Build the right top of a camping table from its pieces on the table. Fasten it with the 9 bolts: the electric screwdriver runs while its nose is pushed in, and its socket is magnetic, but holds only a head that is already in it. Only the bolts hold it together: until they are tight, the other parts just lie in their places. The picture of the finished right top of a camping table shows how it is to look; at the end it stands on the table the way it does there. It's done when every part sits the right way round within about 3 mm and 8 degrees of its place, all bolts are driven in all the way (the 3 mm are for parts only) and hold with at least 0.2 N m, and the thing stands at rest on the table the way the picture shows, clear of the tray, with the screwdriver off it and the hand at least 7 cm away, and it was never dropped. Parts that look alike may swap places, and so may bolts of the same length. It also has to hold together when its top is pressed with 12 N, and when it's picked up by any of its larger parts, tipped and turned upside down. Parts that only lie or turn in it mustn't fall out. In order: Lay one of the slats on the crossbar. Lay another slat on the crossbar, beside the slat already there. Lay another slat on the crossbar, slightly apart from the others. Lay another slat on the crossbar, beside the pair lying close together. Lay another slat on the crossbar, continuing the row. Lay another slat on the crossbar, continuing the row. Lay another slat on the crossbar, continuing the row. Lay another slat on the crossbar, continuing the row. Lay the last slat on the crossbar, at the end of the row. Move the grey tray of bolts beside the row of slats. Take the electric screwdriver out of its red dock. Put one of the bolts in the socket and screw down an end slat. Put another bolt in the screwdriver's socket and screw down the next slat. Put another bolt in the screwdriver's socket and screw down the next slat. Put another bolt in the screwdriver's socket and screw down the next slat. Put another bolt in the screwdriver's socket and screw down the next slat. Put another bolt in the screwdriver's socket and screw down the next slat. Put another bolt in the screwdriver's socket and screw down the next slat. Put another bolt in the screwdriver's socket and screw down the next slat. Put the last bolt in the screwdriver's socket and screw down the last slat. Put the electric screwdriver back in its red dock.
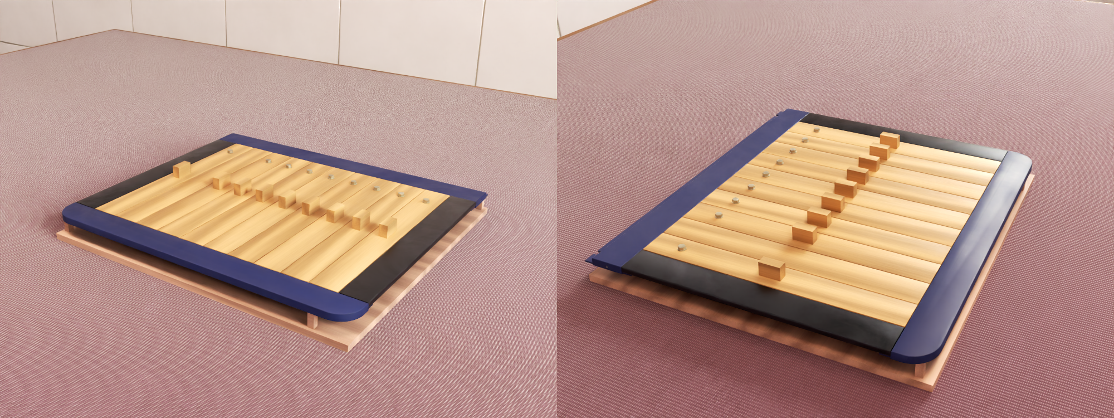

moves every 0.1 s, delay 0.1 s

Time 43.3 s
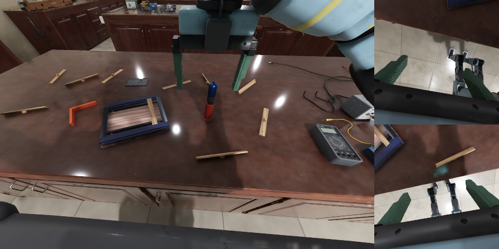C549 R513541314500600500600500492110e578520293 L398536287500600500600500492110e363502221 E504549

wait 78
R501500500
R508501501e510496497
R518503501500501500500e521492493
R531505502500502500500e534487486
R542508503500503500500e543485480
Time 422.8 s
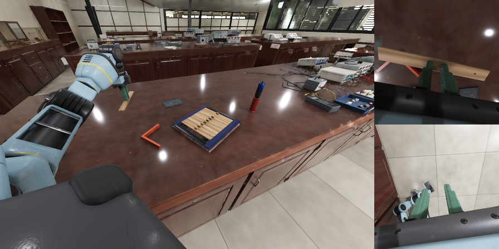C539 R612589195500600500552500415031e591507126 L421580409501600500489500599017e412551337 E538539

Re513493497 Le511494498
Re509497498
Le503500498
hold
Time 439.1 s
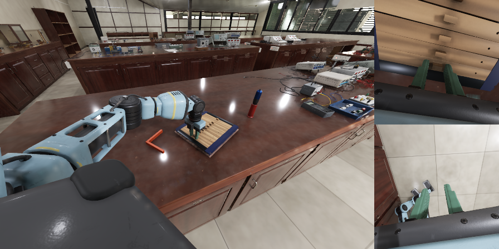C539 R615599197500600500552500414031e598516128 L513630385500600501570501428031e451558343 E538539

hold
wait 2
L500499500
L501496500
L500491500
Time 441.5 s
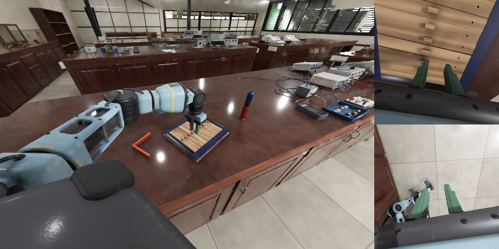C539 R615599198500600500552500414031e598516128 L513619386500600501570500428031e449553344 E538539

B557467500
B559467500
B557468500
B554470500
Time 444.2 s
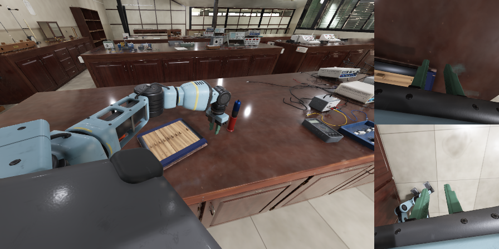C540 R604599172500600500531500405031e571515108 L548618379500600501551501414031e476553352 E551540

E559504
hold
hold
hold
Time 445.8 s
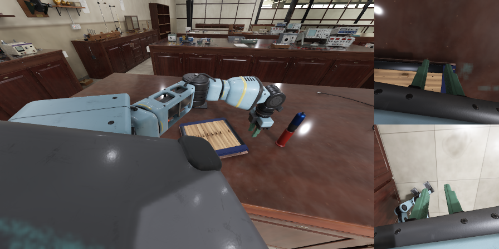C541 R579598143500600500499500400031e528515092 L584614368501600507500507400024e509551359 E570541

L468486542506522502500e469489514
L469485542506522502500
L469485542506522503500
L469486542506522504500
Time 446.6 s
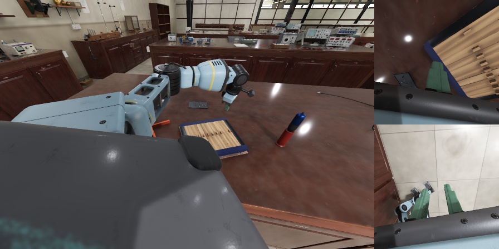C541 R579599143500600500499500400031e529515092 L558601405502597525438521424000e484545369 E570541

L472486538507520506500
L470485540507521506500
L470485541507521507500
L470484541507520507500
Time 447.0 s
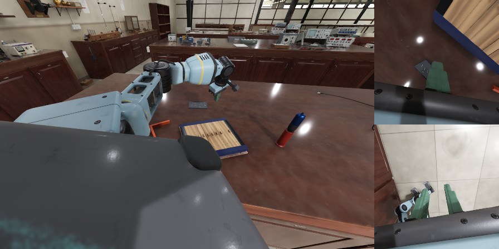C541 R580599143500600500499500400031e529516092 L545595423503594533416520449000e475544370 E570541

L470485541507521508500
L470486541507521508500
L470486541507520509500
L470486541507520509500
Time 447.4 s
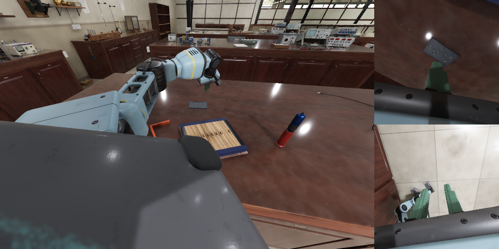C541 R580599143500600500499500400031e529516092 L532589441504591541403513479000e470543370 E570541

L473487538507519509500
L476490533506516508500
L484495523505511506500
L492501512503506503500
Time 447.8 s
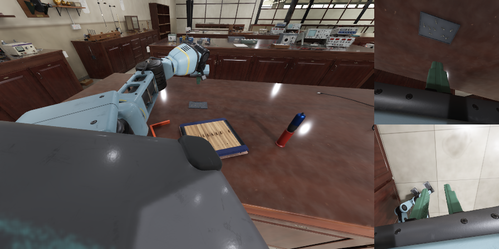C541 R580599143500600500499500400031e529516092 L521584456504587548400502505000e470542370 E570541

hold
L499501501
L500500500
hold
hold
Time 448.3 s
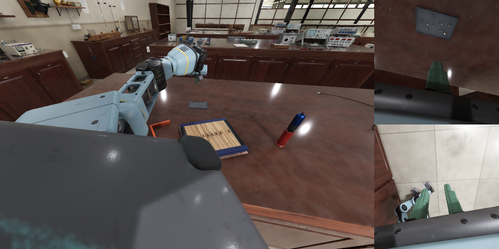C541 R580599143500600500499500400031e529516092 L520584458504587550400500509000e470543370 E570541

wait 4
R500504500 L501505500e501507500
R500510500 L501512500e501517501
R500516500500500501500 L500518500500500501500e501524501
R499521500e502513504 L499521500e500529501
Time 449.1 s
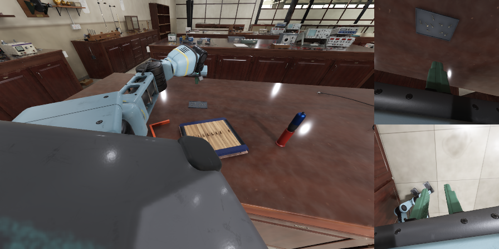C541 R579599143500600500499500400031e528515093 L519585458504587550400500509000e469544370 E570541

R500525500e501516505 L499525500e500533501
R500529500e501521504 L499529501e500536502
R500531500e500524505 L500532500e500538502
R500533500e500526506 L501533500e499539502
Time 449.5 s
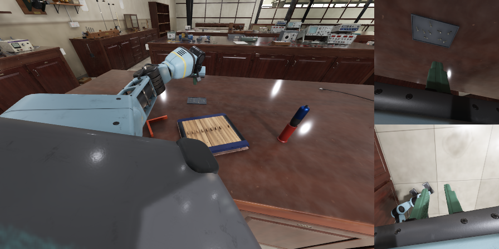C541 R576601142499600500499500400031e527513093 L516586457504587550400499509000e467548370 E570541

R501534500e499527508 L500534500e499539502
R501533500e497526509 L500533500e498538503
R500531501e495525511 L501530501e498535504
R500527501e494523512 L501526501e498532505
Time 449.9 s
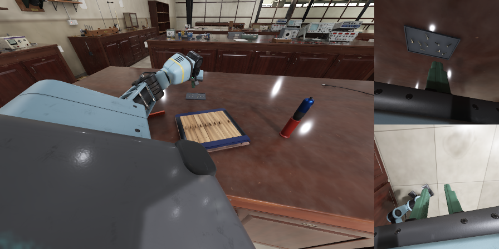C541 R574605140499600500499500400031e527513092 L514591456504587550400499509000e464555369 E570541

R500523501e492520513 L501522500e497529505
R501518500e490515514 L500517500e496524505
R501512500e490511513 L499511501e496518505
R501505500499500500500e489505511 Le497511505
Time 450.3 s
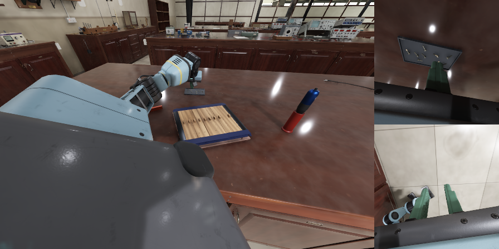C541 R571605140499600500499500400031e525511092 L511591455504587550400499509000e462556368 E570541

Re491502509 L500499500500500499500
R500500501500500500500 Le498502502
L500500500
hold
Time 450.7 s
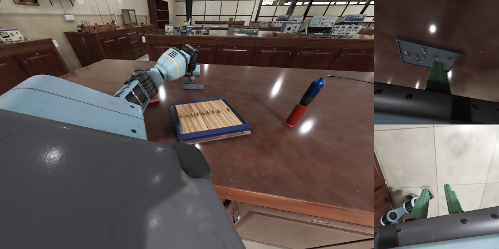C541 R569598139499600500499500400031e520504094 L509583454505587550400500509000e458551368 E570541

hold
hold
hold
hold
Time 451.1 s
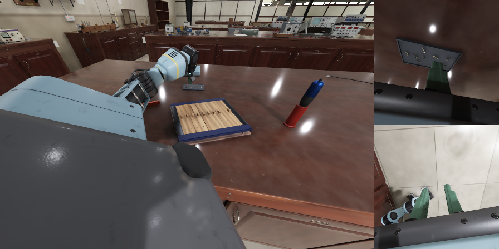C541 R569599139500600500499500400031e521504094 L509584454505586550400500509000e459551368 E570541

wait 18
L500502501
L500506502
L501511504
L501517507500500501500
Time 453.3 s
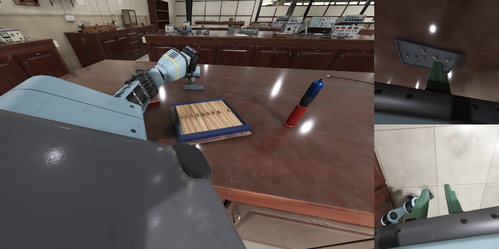C541 R569599139499600500499500400031e521504094 L509586455505586550400500509000e459552368 E570541

L501520508
L501518507
L501514505
L500508502
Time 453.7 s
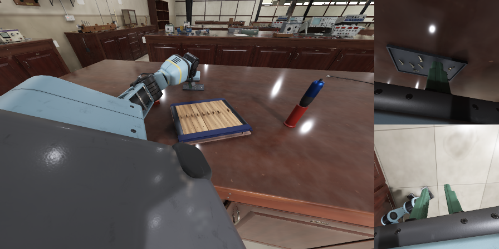C541 R569599139499600500499500400031e521504094 L509594458504587550400499509000e463555368 E570541

L500504499
L500503497
L499503495
L498503490
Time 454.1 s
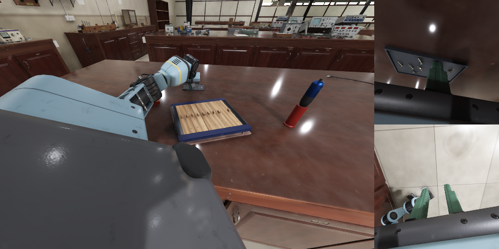C541 R569599139500600500499500400031e521504094 L510594458504586551400500509000e463555368 E570541

L497503485
L497503481
L497503477
L497503477
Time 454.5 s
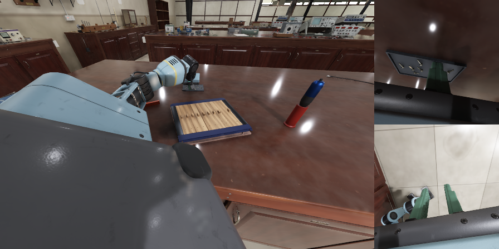C541 R569599139499600500499500400031e521504094 L508594453504585552400500509000e455553368 E570541

L497504477
L496504477
L496504476
L496504476
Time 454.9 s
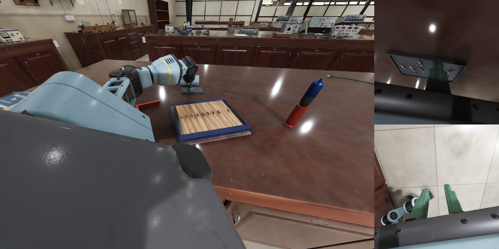C541 R569599139499600500499500400031e521504094 L507594444505585552400500509000e446548367 E570541

L496504477
L496504477e487487496
L496504476
L497504477
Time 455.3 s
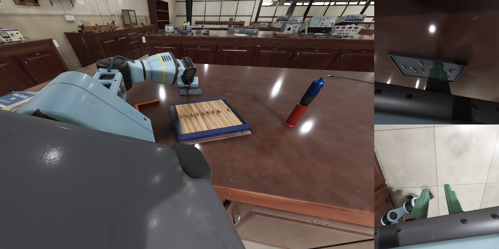C541 R568597139499600500499500400031e520503094 L505592436505585552400500509000e439538365 E570541

L497504480
L498504485
L499504489
hold
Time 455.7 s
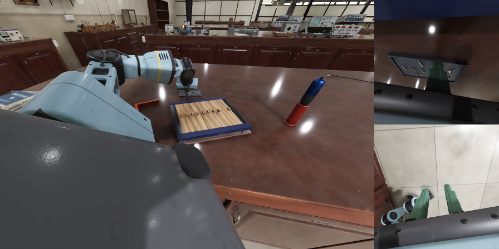C541 R568597139500600500499500400031e519503094 L504592430504586552400500509000e436533364 E570541

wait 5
L499502495
L499499495
L500492495
L500481496
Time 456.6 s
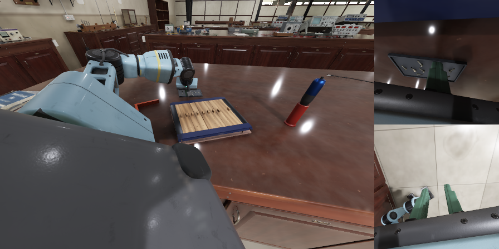C541 R568597139499600500499500400031e519503094 L503592430504586551400500509000e435533363 E570541

L500473499499498499500
L500472501498495496500
L501477504495488492500
L502485506492479486500
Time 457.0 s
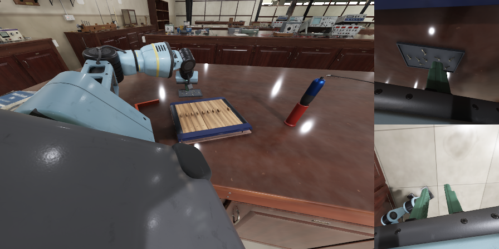C541 R568597139499600500499500400031e519503094 L504582429505587549400502506000e434531363 E570541

R500500500 L503495506489472482540
L503498507487468480540
L504500508486465481540
L504499508485462481540e518518506
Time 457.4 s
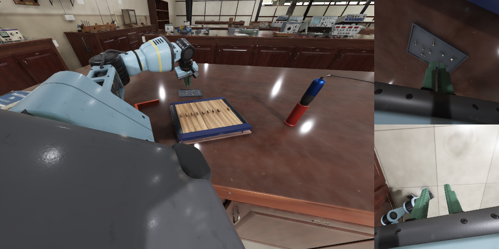C541 R568597139499600500499500400031e519503094 L505578432510592538409524465013e438536365 E570541

L504500507484462483540
L503499508483463485540e523516505
L503501508483464487540
L503498508483464489539
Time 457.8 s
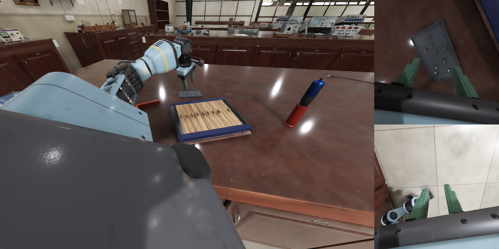C541 R569598139499600500499500400031e520504094 L507579435518596522452528417071e447546367 E570541

L503501506483466491500
L503502506484469493500
L502503505488477495500
L501504503493487498500
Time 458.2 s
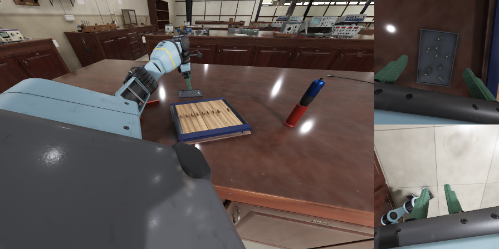C541 R569598139499600500499500400031e520504094 L508579438524597507503507400110e461548369 E570541

L500503502497494500500
hold
hold
L499500500501500500500
